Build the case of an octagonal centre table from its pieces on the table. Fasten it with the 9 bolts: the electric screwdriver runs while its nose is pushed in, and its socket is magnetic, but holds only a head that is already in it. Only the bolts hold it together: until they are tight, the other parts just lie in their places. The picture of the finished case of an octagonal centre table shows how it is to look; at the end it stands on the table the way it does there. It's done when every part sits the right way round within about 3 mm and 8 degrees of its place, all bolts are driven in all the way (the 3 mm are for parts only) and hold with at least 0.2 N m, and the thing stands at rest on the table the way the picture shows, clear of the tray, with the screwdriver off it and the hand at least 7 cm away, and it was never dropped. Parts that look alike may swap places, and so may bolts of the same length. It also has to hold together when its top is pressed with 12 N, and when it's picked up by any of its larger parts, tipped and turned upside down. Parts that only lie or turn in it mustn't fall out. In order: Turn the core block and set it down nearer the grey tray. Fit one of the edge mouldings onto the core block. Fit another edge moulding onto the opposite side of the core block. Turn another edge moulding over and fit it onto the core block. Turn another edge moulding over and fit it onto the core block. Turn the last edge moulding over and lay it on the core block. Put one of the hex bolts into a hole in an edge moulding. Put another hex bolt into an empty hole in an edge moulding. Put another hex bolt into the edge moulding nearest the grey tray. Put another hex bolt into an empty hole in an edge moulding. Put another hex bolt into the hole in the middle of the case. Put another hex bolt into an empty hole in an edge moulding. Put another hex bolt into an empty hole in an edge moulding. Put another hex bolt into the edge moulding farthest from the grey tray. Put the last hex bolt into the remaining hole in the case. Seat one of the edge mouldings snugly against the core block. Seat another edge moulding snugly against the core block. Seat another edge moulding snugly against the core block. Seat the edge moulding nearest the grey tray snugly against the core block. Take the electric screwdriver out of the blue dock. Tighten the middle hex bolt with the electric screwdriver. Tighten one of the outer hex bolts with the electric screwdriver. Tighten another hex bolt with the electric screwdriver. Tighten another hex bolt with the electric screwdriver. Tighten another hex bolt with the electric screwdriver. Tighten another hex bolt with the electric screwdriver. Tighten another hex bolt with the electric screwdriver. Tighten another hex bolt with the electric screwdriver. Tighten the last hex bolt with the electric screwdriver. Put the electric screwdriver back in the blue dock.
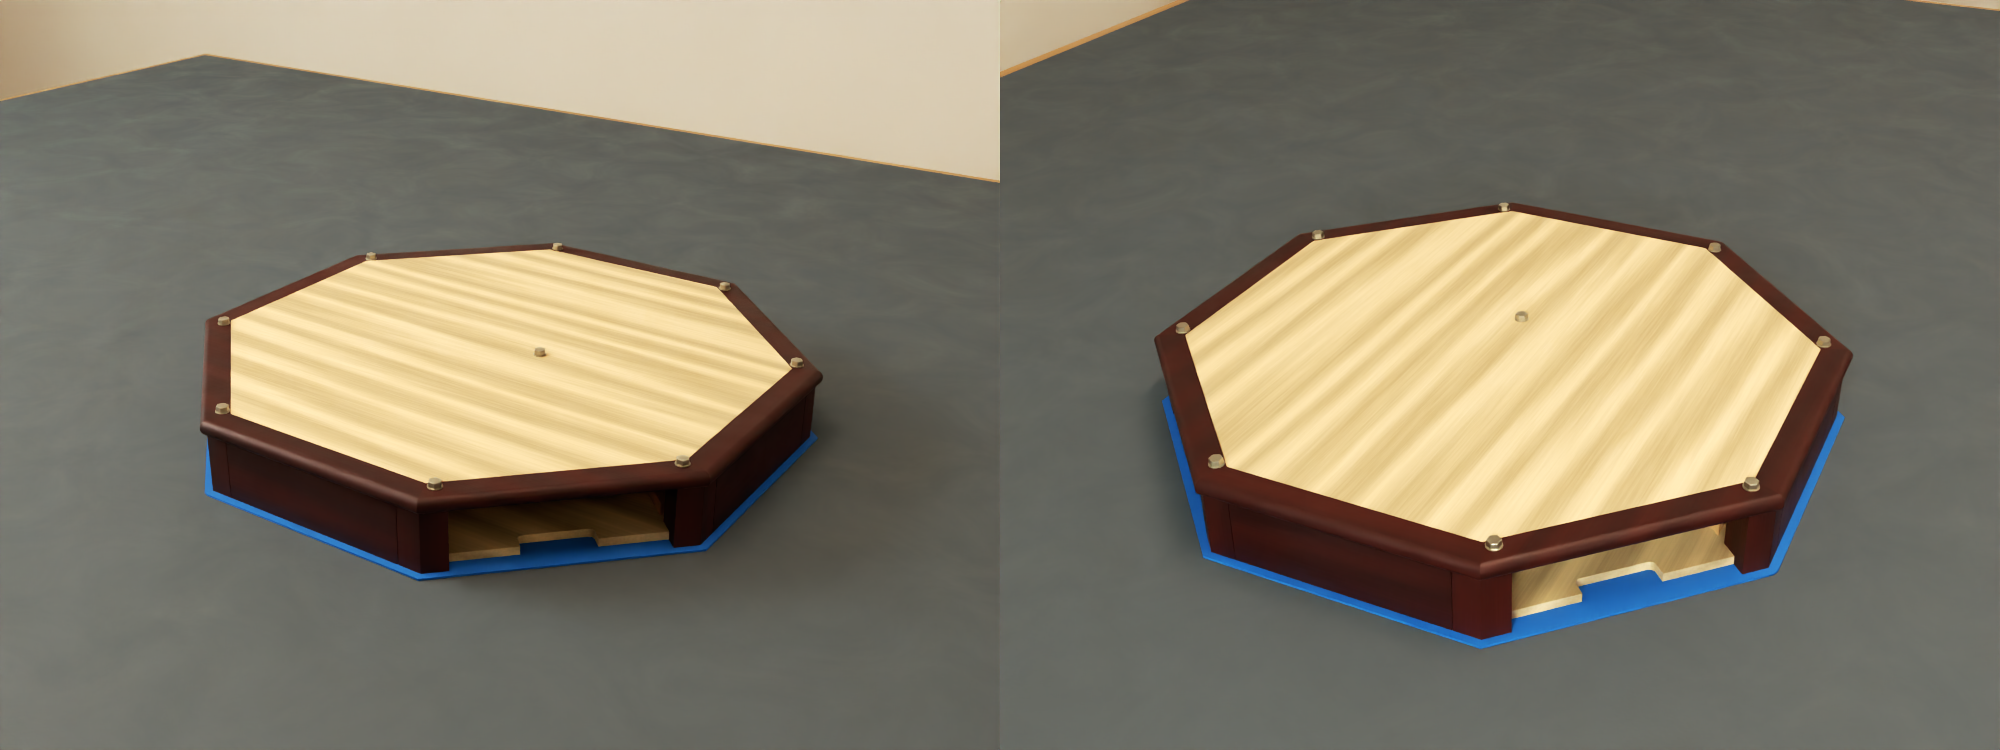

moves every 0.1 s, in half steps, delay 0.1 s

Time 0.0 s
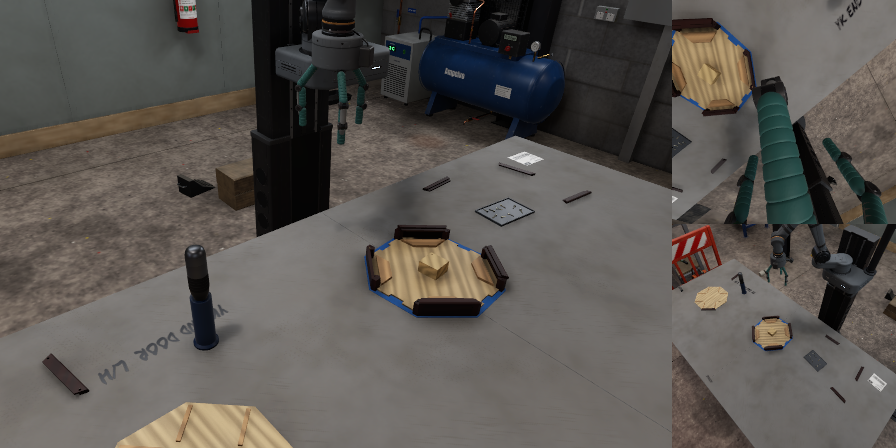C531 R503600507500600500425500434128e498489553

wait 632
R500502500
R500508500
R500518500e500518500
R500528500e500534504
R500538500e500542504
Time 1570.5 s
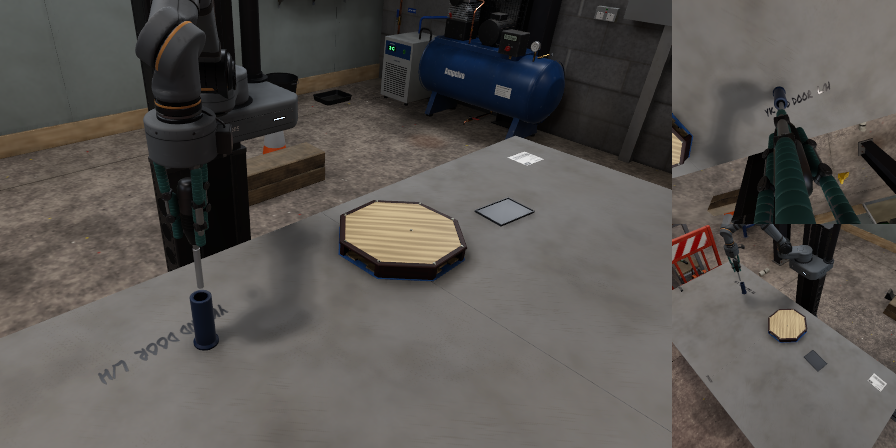C531 R446614426498600505460503409035e441520478

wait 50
R498500502
R496508506
R495518510
R495526512
R497530510
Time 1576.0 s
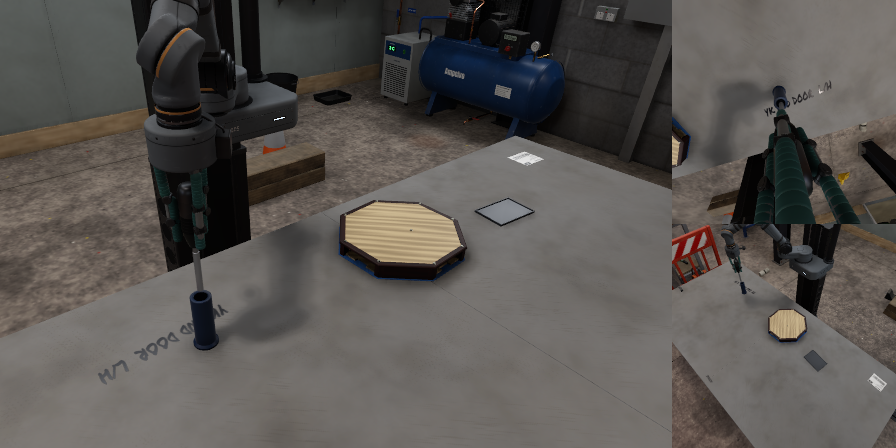C531 R446617428498600505460503409035e440520479

R498540504
R500548502
R500552500
R500552500
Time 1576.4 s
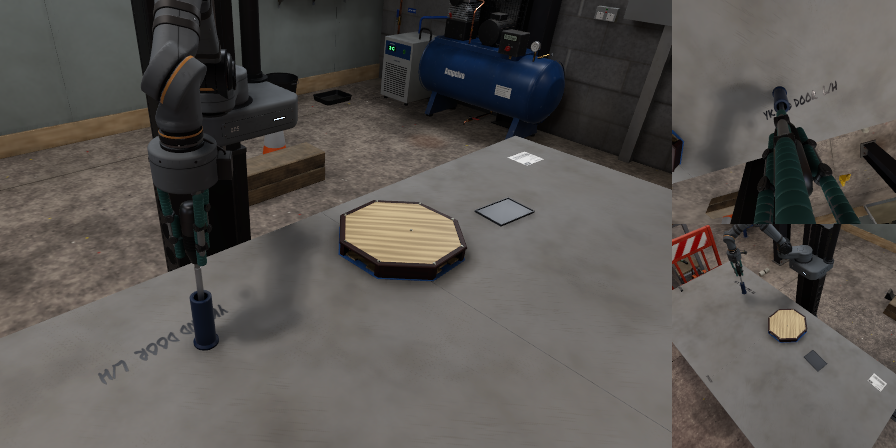C531 R445627429498600505460504409035e440522476

R500548502
R500544502
R500540500
R500536500
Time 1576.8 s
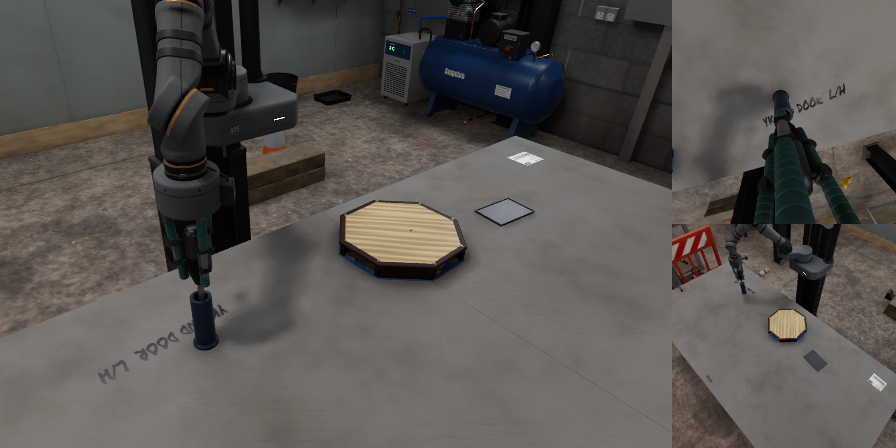C531 R445638429498600505460504409035e441527472

R500532500
R500530500
R500522500
R500512500
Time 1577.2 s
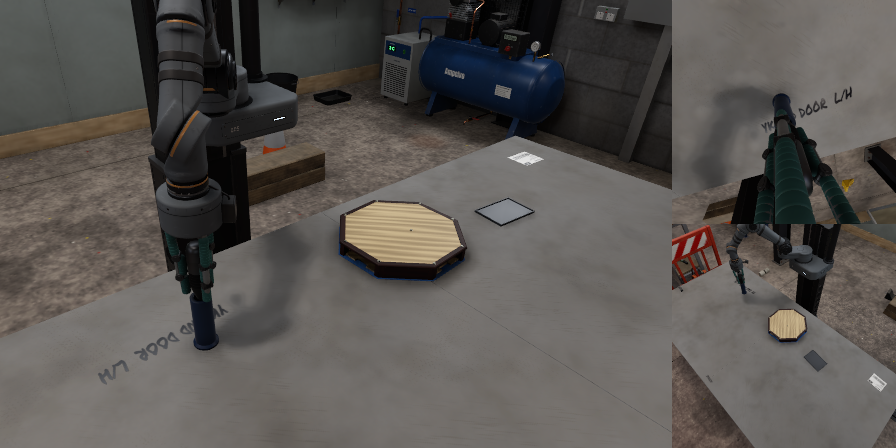C531 R445645429498600505460504409035e442531468

R500514500
R500518500
hold
hold
hold
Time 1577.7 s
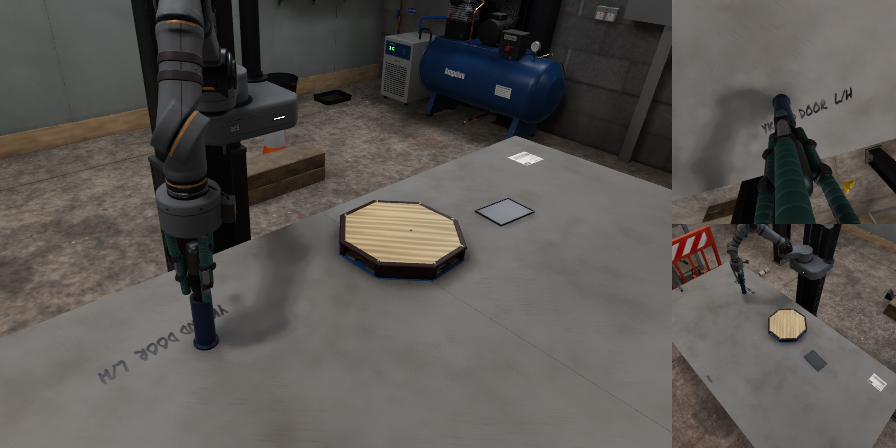C531 R445645429499600504460503409035e441531468

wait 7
R500518500502500502504
hold
R500520500502500502514
R502518500502500502506
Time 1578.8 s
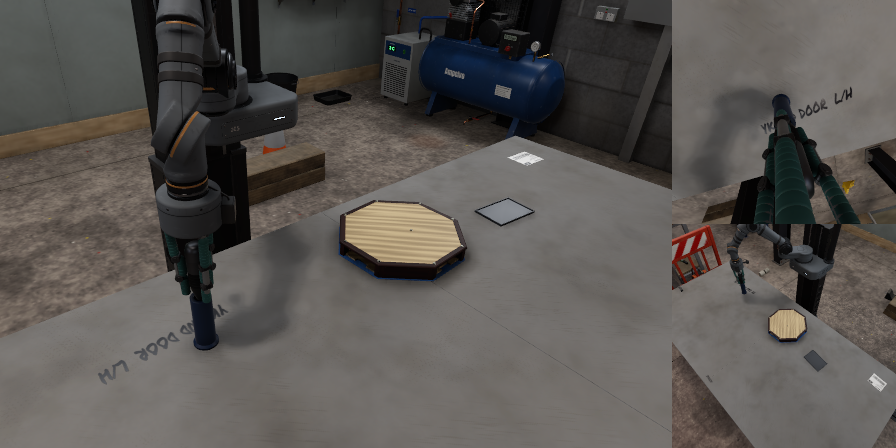C531 R445646429498600504460503409037e442531468

R502504500500500500513
hold
hold
hold
